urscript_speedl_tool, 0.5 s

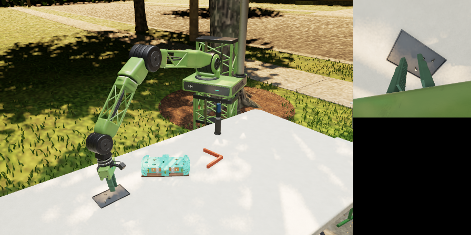R -309 845 1092, 16 99 -3, -6 -2 -100, 26. Base. Camera 1641, -1 41 91, 100 2 0

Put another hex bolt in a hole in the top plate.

speedl(in_tool([-0.026, 0.050, 0.008, 0.04, -0.26, -0.05]), a=5)
rq_move(192)
set_base([0.000, 0.000, 0.000])
